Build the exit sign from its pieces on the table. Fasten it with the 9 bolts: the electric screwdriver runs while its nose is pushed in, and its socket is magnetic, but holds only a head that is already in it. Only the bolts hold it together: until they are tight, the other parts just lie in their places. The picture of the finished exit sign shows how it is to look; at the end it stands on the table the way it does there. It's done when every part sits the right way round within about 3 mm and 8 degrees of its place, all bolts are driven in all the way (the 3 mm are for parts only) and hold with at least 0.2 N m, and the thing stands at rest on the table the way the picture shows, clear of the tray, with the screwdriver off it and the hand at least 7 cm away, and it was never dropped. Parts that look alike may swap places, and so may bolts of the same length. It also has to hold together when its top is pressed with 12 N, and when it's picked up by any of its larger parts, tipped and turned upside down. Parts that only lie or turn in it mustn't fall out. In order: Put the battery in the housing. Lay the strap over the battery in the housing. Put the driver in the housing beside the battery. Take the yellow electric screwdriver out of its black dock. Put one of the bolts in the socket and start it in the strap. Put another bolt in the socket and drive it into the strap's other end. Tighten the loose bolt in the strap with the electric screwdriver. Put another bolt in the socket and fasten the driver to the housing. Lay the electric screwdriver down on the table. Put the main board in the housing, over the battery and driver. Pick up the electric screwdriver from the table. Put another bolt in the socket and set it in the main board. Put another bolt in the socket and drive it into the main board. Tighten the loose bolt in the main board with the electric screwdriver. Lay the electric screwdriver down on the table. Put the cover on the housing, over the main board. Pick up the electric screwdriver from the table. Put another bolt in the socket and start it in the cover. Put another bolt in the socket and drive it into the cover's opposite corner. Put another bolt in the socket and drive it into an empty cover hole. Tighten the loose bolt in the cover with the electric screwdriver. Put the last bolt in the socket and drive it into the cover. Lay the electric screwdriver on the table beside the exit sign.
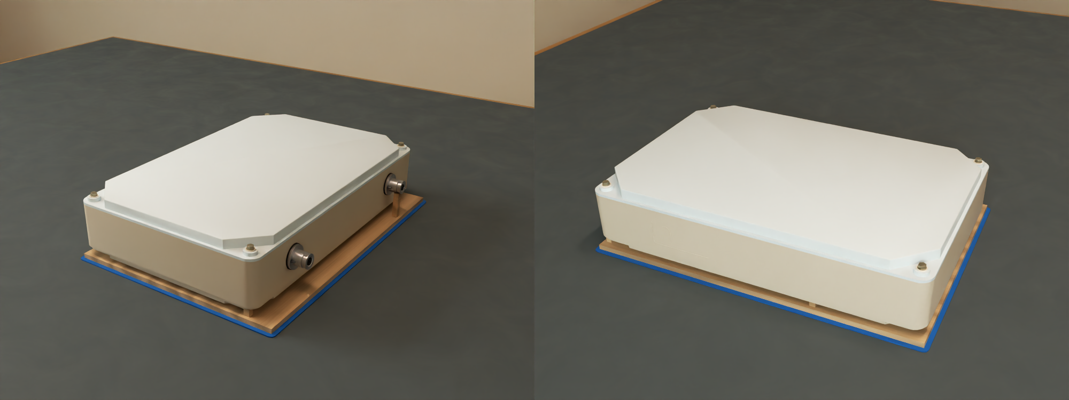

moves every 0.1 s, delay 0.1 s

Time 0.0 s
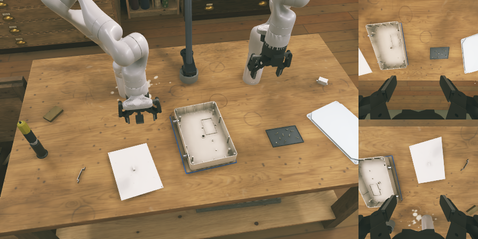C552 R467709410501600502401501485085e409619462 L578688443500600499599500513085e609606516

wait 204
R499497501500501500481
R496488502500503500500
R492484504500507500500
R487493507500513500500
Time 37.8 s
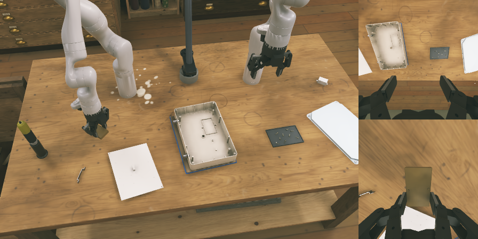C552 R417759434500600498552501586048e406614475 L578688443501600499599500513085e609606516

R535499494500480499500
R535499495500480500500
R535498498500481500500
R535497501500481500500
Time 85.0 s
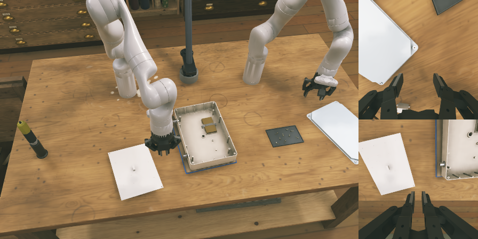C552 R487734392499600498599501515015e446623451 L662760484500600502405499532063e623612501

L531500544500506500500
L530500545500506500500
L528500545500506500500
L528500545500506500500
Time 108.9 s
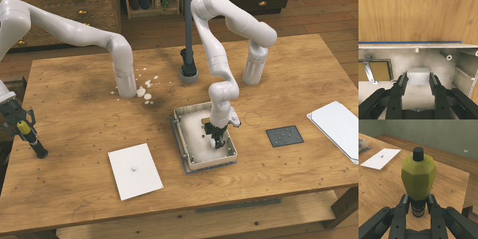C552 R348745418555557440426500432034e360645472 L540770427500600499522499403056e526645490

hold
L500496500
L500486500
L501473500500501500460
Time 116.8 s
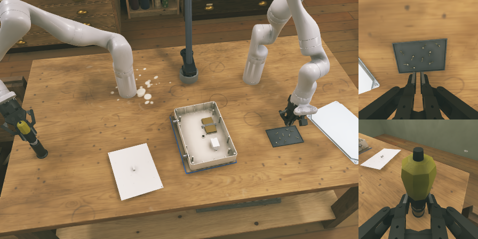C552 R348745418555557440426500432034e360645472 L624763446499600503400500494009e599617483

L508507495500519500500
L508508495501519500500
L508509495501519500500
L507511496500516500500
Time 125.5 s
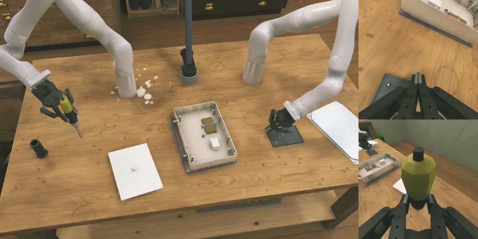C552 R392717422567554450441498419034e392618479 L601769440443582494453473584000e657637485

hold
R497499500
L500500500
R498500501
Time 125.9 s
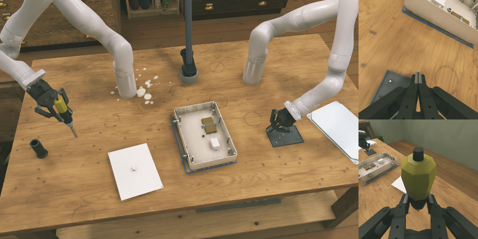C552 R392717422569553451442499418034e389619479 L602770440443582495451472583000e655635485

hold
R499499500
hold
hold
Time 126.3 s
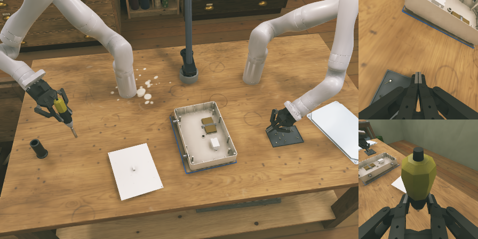C552 R392717422569553450442499419034e389619479 L602770440443582494451472583000e655635485

hold
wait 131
L500499500500500500514
L503494500500501497510
L508489501500502494500
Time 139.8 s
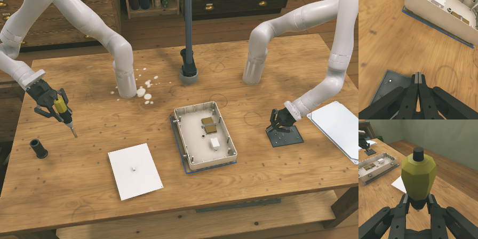C552 R392717422569553450442499419034e389619479 L602769440443582495451472583004e655635485

L516489502500503489500
L523493504501503485500
L525493503501503483500
L526494502502503482500
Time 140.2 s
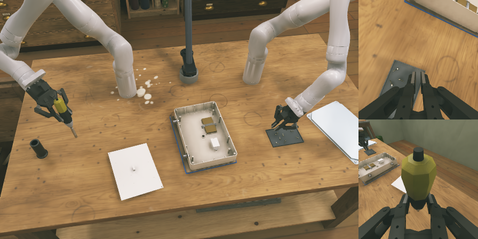C552 R392717422569553450442499419034e389619479 L610765442458591497451480585010e644626488

L526494502502503482500
L526494503501502482500
L527494503501501481500
L525495503502501482500
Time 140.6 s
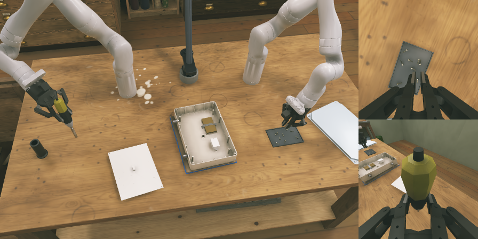C552 R392717422569553450442499419034e389619479 L621763443482598499450491586010e629619489

L519498502501501486500
L512501502501501490500
L506502501
hold
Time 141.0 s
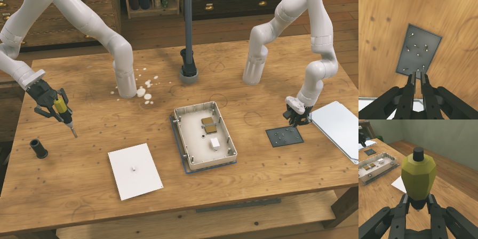C552 R392717422569553450442499419034e389619479 L628762443499600501450499587010e619616488

L500501500500500499500
hold
hold
hold
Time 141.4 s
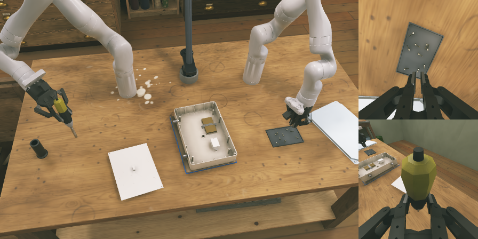C552 R392717422569553450442499419034e389619479 L628762443501600501450500586010e618616488

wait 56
L502499501500504500500
L505499502500508499500
L507502502500512499500
L507506502501515499500
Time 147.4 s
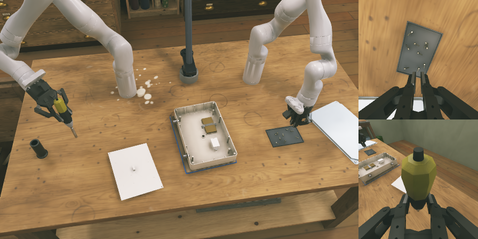C552 R392717422569553450442499419034e389619479 L629762444501600501455500589010e618616488

L508509503501517499500
L508509502500517498500
L508511503500516498500
L506513503500514499500
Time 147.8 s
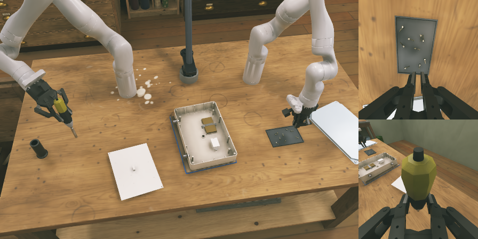C552 R392717422569553450442499419034e389619479 L632765444503600501477500597010e622618487

L505514502500509499500
L502513501
L501507500500501500500
hold
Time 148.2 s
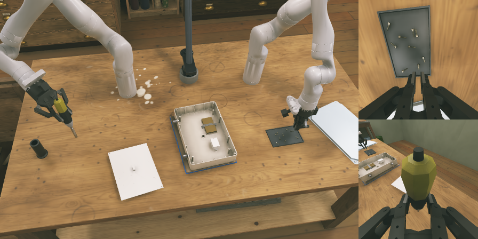C552 R392717422569553450442499419034e389619479 L634771445505600501491500600010e625621483

hold
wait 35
L500501500
L500506500500499500500
L500510501500498500500
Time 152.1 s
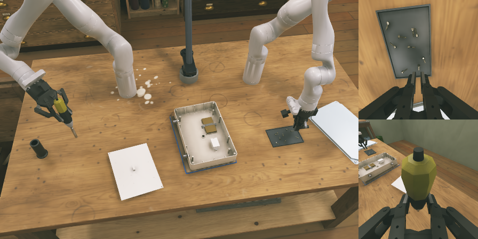C552 R392717422569553450442499419034e389619479 L634771445505600500492500600010e625621483

L499510502
L499508500
L500507500
L501504500
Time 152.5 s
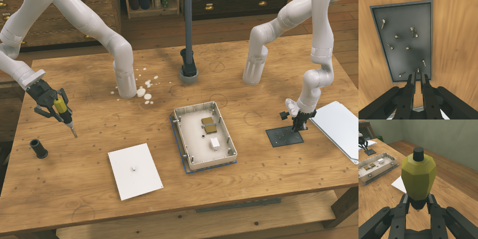C552 R392717422569553450442499419034e389619479 L634775446505600501490500599010e626623480

L501502500
L500501500
hold
L500500500500500500490
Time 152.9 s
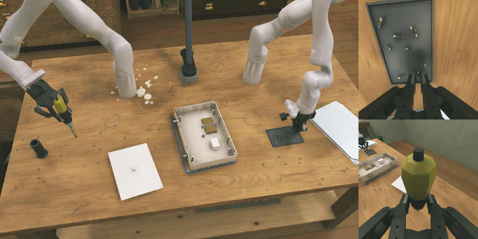C552 R392717422569553450442499419034e389619479 L634777446505600501490500599010e626624478

L500500500
hold
hold
hold
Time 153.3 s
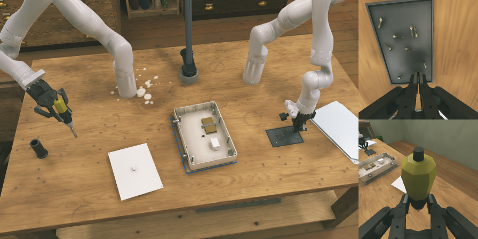C552 R392717422569553450442499419034e389619479 L634777446505600501490500599002e626624478

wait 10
R502495501 L499496500500500501500
R506487502 L496487500500500503500
R517483502499498500500 L489484499499500508500
R534488502499495499500 L479489497498499514500
R547496503499493498500 L472496496498499518500
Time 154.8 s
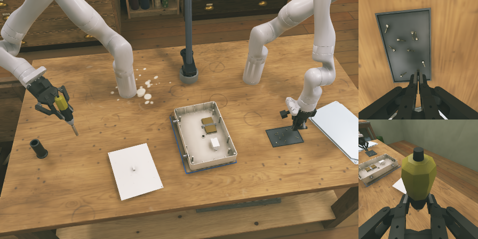C552 R395713422569553451443499418034e393617481 L632772445500600500490500599002e629622483

R553500503499492498500 L469499495498500520500e543514511
R554503503499492499500 L468501496498500521500
R556504504500492499500 L468500496497499521500
R555503506499493498500 L468499496497499521500
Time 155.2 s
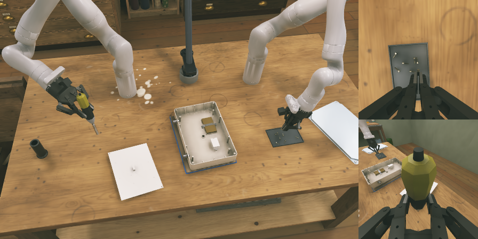C552 R416713423576550458452499412034e401613481 L619771444474597497489500599002e644626488

R554502507499493498500 L467496496497500521500
R553502507499493499500 L467496496497500521500
R552502506499492499500 L468497497497499521500
R552503507500492498500 L468498497497499521500
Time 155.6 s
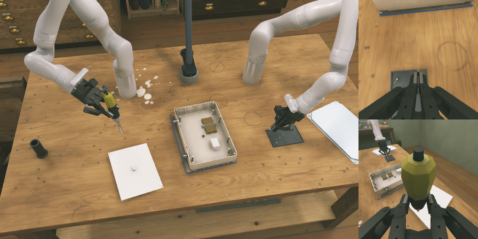C552 R440715425581548466462498408034e408611481 L606770442448585494489500599002e663637492

R552503507500492498500 L468497496497499521500
R553504507499493498500 L468497496497499520500
R552505506499493499500 L470496497497499520500e534552503
R552505506500493499500 L474496498498500518500
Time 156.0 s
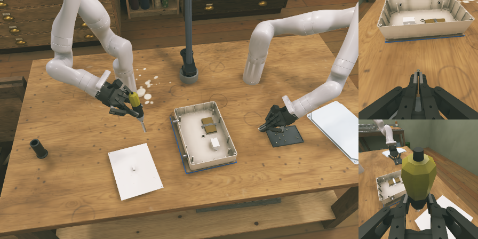C552 R463717428585546475473499404034e413611478 L592768441426566490487501599002e680656494

R551505506500493498500 L481497498498500514500
R551504506499493498500 L486499498498500510500
R551503506499493498500 L491500498499499506500
R553502507500493498500 L494500499500499504500
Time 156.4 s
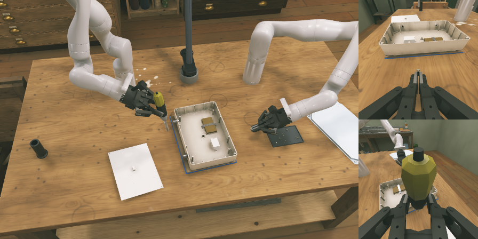C552 R485719430589544485484498401034e418612472 L583767440414549488487501599002e689673495

R555503506500493498500 L496499499500500502500
R555503505499493498500e517508479
R555502505499493498500 L499500500500500501500
R555502505499493498500
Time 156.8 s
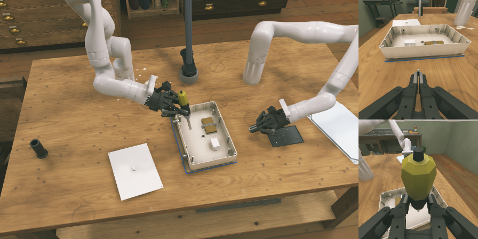C552 R508721433591542495495498400034e426615463 L581767439412546488487501599002e690677495

R555502506500492498500
R553502505500493498500
R553502504500493498500
R553503503500493498500
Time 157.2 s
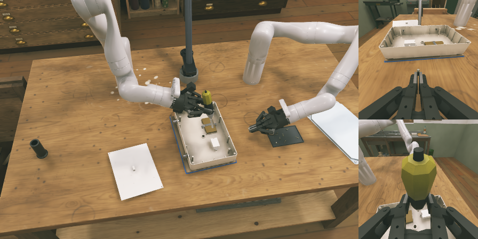C552 R531723435592539505506498400034e436620454 L581767439412545488487500599002e690678495

R554504503500493498500
R552504503499493498500
R548504503499494498500
R538504502500495499500
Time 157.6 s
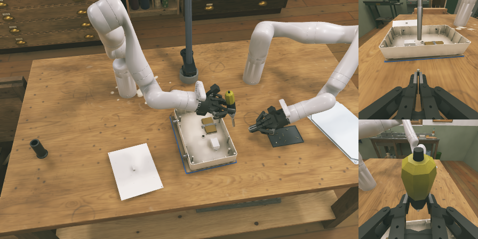C552 R554725437591537516518498402034e448627446 L581767439412545488487500599002e690678495

R526506502500497499500
R515506500500499499500
R507506499
R503504499
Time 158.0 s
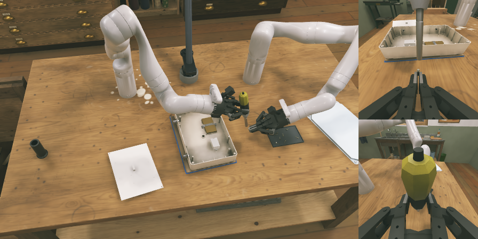C552 R566728438591536520523498403034e456633441 L581767439412545488487500599002e690678495

R501503500
hold
hold
R500499499
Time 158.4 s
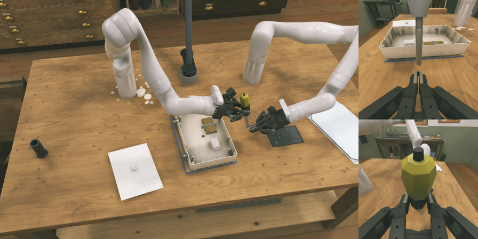C552 R567729438591536520523498403034e457634440 L581767439412545488487500599002e690678495

hold
hold
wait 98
R501501500
R503503500
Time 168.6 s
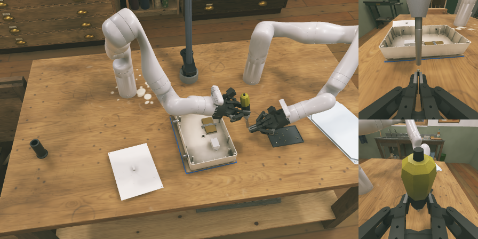C552 R567729438591536520523498403034e457634440 L581767439412545488487500599002e690678495

R504506500
R503506500 L500499500
R502504501
R502501502
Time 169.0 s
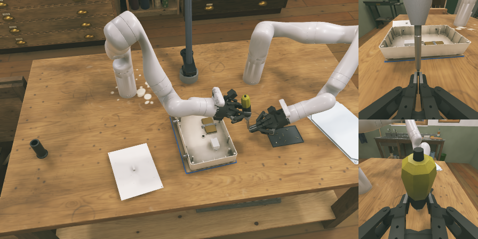C552 R568732438591536520523498403034e458636438 L581767439412545488487500599002e690678495

hold
R498501501
R499501500
R502500500
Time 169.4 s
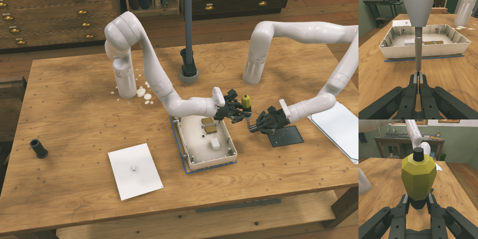C552 R568732439591536520523497403034e459636438 L581767439412545488487500599002e690677495

R503500500
R499501500
R498501499
R501501499
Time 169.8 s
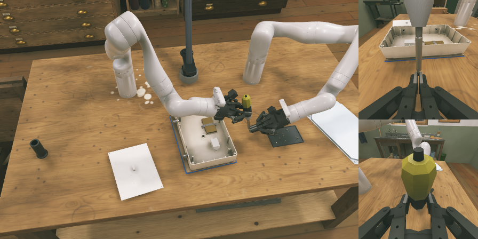C552 R569732439591536520523497403034e459636438 L581767439412545488487500599002e690677495

hold
R500501500
R498501499
R499501499
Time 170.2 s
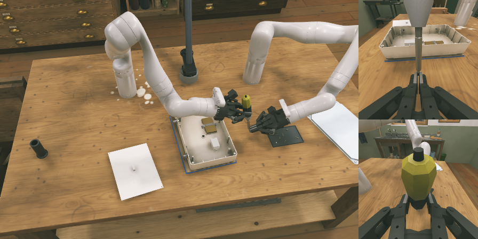C552 R569732438591536520523498403034e459636438 L581767439412545488486500599002e690677495

hold
R501500500
hold
hold
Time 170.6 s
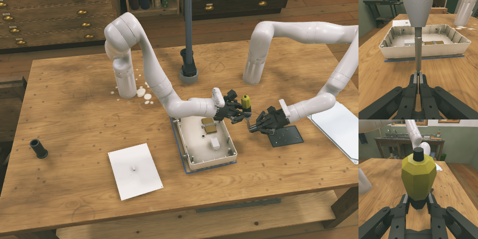C552 R568732438591536520523498403034e459637438 L581767439412546488486500599002e690677495

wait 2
R501500500
R503500502
hold
R499500501
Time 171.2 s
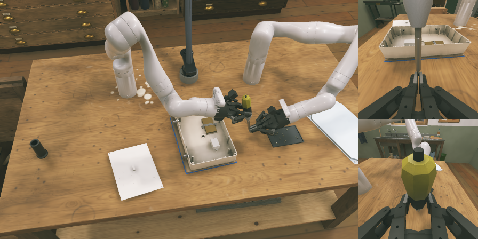C552 R569732438591536520522497403034e459636438 L581767439412545488487500599002e690677495

R497500500
R500500500
R502499500
R500500500
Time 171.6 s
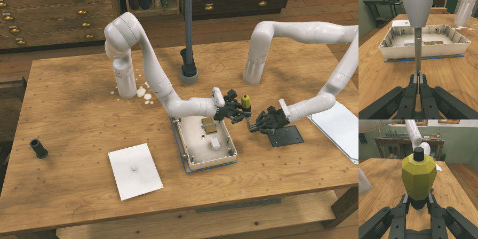C552 R568732438591536520523498403034e459637438 L581767439412545488487500599002e690677495

R498501500
R500500499
R503500499
R500500499
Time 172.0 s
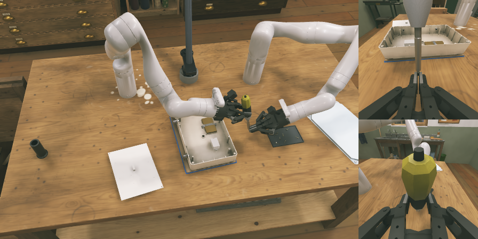C552 R569732438591536520523498403034e459637438 L581767439412545488486501599002e690677495

R498501499
hold
R501500499
R501500500
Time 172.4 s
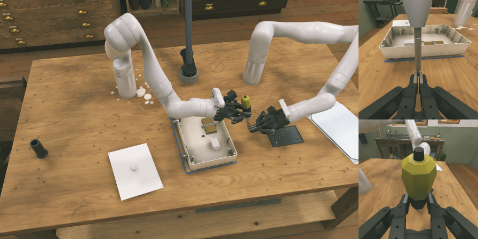C552 R568732438591535521523498403034e458637438 L581767439412545488486500599002e690677495

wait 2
L500499500
hold
R500501500
R501504501
R501506501
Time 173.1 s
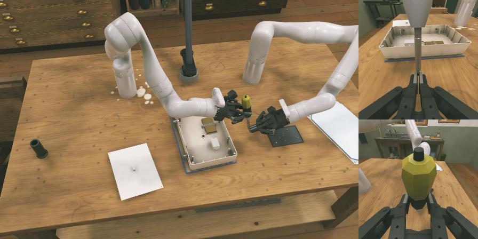C552 R569732438591536520523498403034e459637438 L581767439412545488486500599002e690677495

R502506502
hold
R501504501
R501501502
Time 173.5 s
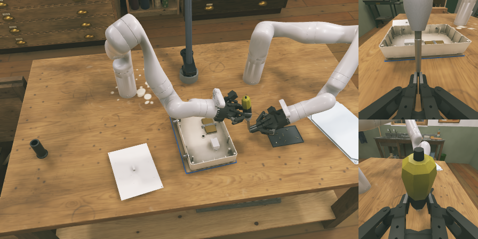C552 R569733438591536520522498403033e459638437 L582767439412546488486500599000e690677495

R501499502
R500497502
hold
hold
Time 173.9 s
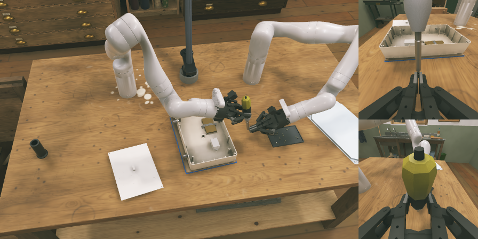C552 R568733438591537520522497403034e459637438 L581767439412545488487501599002e690677495

hold
hold
hold
hold
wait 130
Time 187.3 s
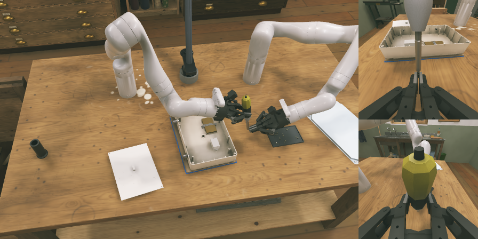C552 R568733438591537520522497403034e459637438 L581767439412545488487500599002e690677495

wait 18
R500499501
R499495501
R498491501
R497487500
R496488497 L500501500
R497493497
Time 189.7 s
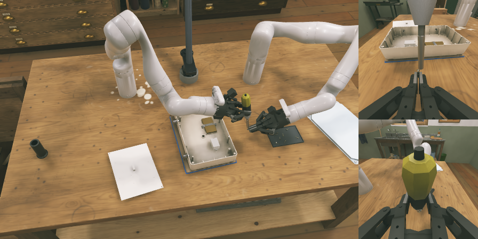C552 R568730439591536520523498403034e458635440 L581766439412545488487501599002e690677495

hold
R500498499
hold
hold
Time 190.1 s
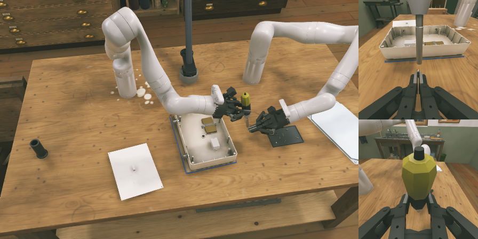C552 R567728438591536520523498403034e457634441 L581767439412545488487500599002e690678495

hold
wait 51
L503499500500500499500
L511496502502499498500
L519493503505498496500
